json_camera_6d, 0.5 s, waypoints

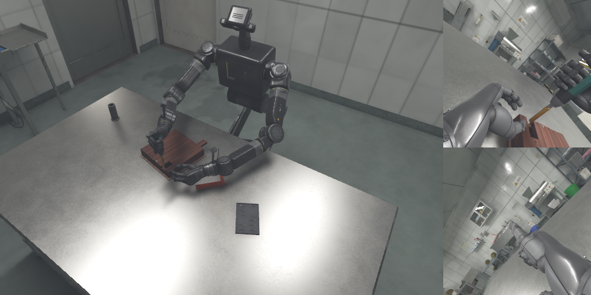R -233 -3 1224, 55 56 -62, -83 36 -42, 0, tips 65 95 79, 22 44 69, 5 41 68, -12 41 68, -29 45 69. L -206 99 1341, -86 -17 49, 48 -59 64, 26, tips 15 -27 124, 24 -67 126, 7 -68 125, -10 -41 65, -21 -39 59. Base. Camera 1059, 1 -73 -68
{"right": {"position": [-0.233, -0.003, 1.224], "rotation": [0.015, -0.748, -0.663, -0.833, 0.357, -0.422], "gripper": 0.000, "thumb": [0.065, 0.095, 0.079], "index": [0.022, 0.044, 0.069], "middle": [0.005, 0.041, 0.068], "ring": [-0.012, 0.041, 0.068], "little": [-0.029, 0.045, 0.069]}, "left": {"position": [-0.206, 0.099, 1.341], "rotation": [-0.177, -0.788, -0.590, 0.484, -0.592, 0.644], "gripper": 0.026, "thumb": [0.015, -0.027, 0.124], "index": [0.024, -0.067, 0.126], "middle": [0.007, -0.068, 0.125], "ring": [-0.010, -0.041, 0.065], "little": [-0.021, -0.039, 0.059]}, "base": [0.000, 0.000, 0.000]}

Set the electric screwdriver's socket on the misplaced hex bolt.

{"right": {"position": [-0.223, -0.007, 1.228], "rotation": [0.013, -0.746, -0.665, -0.715, 0.459, -0.528], "gripper": 0.000, "thumb": [0.064, 0.095, 0.079], "index": [0.022, 0.045, 0.067], "middle": [0.005, 0.043, 0.066], "ring": [-0.012, 0.041, 0.066], "little": [-0.029, 0.045, 0.068]}, "left": {"position": [-0.206, 0.099, 1.341], "rotation": [-0.177, -0.788, -0.590, 0.484, -0.592, 0.645], "gripper": 0.026, "thumb": [0.015, -0.026, 0.124], "index": [0.024, -0.067, 0.125], "middle": [0.007, -0.067, 0.125], "ring": [-0.010, -0.041, 0.066], "little": [-0.021, -0.039, 0.058]}, "base": [0.000, 0.000, 0.000]}
